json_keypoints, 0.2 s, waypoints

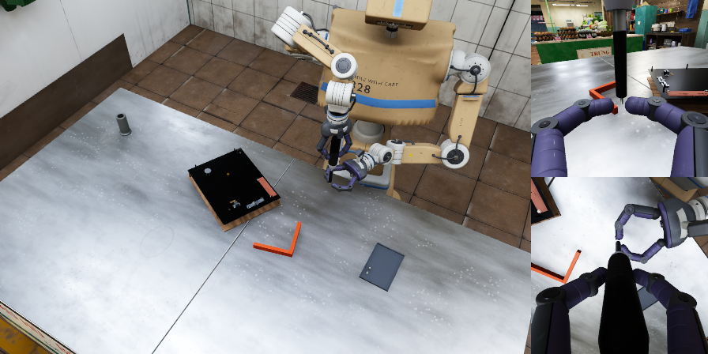R 400 -104 259, 1 5 -100, -46 89 4, 22, tips 0 -19 145, 0 19 146. L 403 -102 120, 76 -65 -3, -65 -76 0, 10, tips 0 14 130, 0 -13 131. Base. Camera 1404 -58 1270, -64 -17 -75, -25 97 0
{"right": {"points": [398.2, -109.5, 378.7, 409.4, -122.6, 258.1, 390.2, -85.2, 259.5], "thumb": [0.0, -19.2, 145.1], "index": [0.0, 19.4, 146.1]}, "left": {"points": [312.1, -24.4, 123.6, 393.3, -114.0, 119.9, 413.0, -91.0, 119.8], "thumb": [0.0, 13.7, 130.2], "index": [0.0, -13.2, 130.8]}, "base": [0.0, 0.0, 0.000]}

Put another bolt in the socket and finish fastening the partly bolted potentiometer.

{"right": {"points": [397.4, -109.2, 381.4, 405.1, -115.6, 261.1, 392.8, -91.7, 262.0], "thumb": [0.0, 9.3, 131.0], "index": [0.0, -21.5, 121.3]}, "left": {"points": [312.1, -24.4, 123.7, 393.1, -114.2, 120.0, 413.2, -90.8, 119.9], "thumb": [0.0, 13.5, 130.4], "index": [0.0, -13.3, 130.5]}, "base": [0.0, 0.1, 0.001]}
